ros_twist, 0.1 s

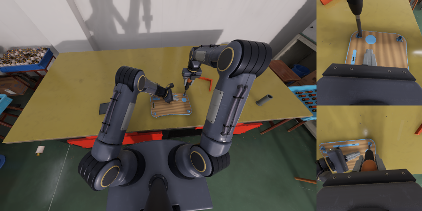R 533 -261 156, -1 0 -100, 0 -100 0, 34. L 497 -195 26, 0 -77 -64, -100 0 0, 0. Base. Camera 39 -7 718, 51 -4 -86, -9 -100 0

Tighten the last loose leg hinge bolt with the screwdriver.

right_twist: {linear: {x: 0.000, y: 0.000, z: 0.000}, angular: {x: 0.00, y: 0.00, z: 0.00}}
right_gripper: {position: 0.024}
left_twist: {linear: {x: 0.000, y: 0.000, z: 0.000}, angular: {x: 0.00, y: 0.00, z: 0.00}}
left_gripper: {position: 0.001}
cmd_vel: {linear: {x: 0.000, y: 0.000}, angular: {z: 0.00}}
